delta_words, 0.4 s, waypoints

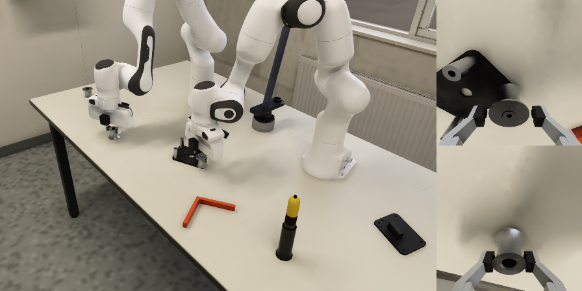R -400 777 1343, 0 100 1, 92 0 -40, 38. L -25 769 1155, 0 100 0, 57 0 -82, 60. Camera 818, 2 53 85, 100 -4 0

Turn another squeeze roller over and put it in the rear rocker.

R right 6 up 54 near 11 tipnear 6 cw 2 tipright 6 close 10 L left 2 up 48 near 6 tipaway 6 ccw 1 tipleft 5
